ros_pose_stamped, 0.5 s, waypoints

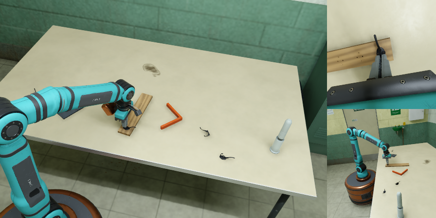R 575 -30 43, 1 1 -100, -96 -29 -1, 4. Base. Camera -185 -755 1199, 59 39 -71, 59 -80 5
pose: {position: {x: 0.5750, y: -0.0299, z: 0.0435}, orientation: {x: -0.802, y: 0.597, z: -0.001, w: 0.006}}
gripper: {position: 0.0036}
base: {forward: 0.0000, left: 0.0000, turn_left: 0.000}

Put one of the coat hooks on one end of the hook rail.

pose: {position: {x: 0.5746, y: -0.0300, z: 0.0402}, orientation: {x: -0.802, y: 0.597, z: -0.001, w: 0.006}}
gripper: {position: 0.0050}
